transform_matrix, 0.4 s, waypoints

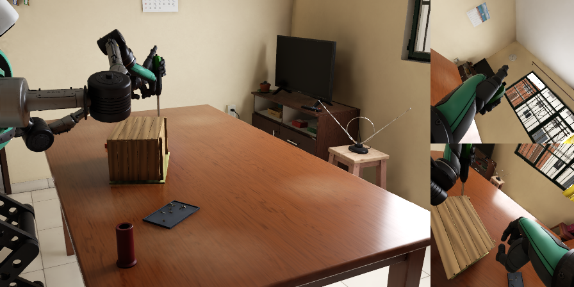R 509 118 289, -2 15 -99, 98 20 1, 0, tips 17 36 106, 19 58 108, 6 43 74, -10 40 66, -21 39 59. L 697 377 374, 92 -31 25, -28 -95 -15, 0, tips 67 -95 78, 21 -38 83, 5 -29 72, -11 -30 72, -29 -44 76. Base. Camera 156 -1243 582, 39 87 -30, 91 -41 0
right matrix: -0.201 0.979 -0.024 0.509 0.967 0.202 0.152 0.118 0.154 0.008 -0.988 0.289; gripper: 0.000; thumb: 0.017 0.036 0.106; index: 0.019 0.058 0.108; middle: 0.006 0.043 0.074; ring: -0.010 0.040 0.066; little: -0.021 0.039 0.059
left matrix: -0.288 -0.278 0.916 0.697 -0.071 -0.948 -0.310 0.377 0.955 -0.155 0.254 0.374; gripper: 0.000; thumb: 0.067 -0.095 0.078; index: 0.021 -0.038 0.083; middle: 0.005 -0.029 0.072; ring: -0.011 -0.030 0.072; little: -0.029 -0.044 0.076
base: 0.000 0.000 0.000

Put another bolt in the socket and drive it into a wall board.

right matrix: -0.294 0.955 -0.034 0.510 0.944 0.295 0.147 0.096 0.150 0.011 -0.989 0.259; thumb: 0.018 0.036 0.106; middle: 0.006 0.044 0.074
left matrix: -0.291 -0.282 0.914 0.697 -0.069 -0.947 -0.314 0.377 0.954 -0.155 0.256 0.368; thumb: 0.063 -0.097 0.080; index: 0.021 -0.038 0.081; middle: 0.005 -0.031 0.068; ring: -0.011 -0.031 0.069; little: -0.029 -0.043 0.075
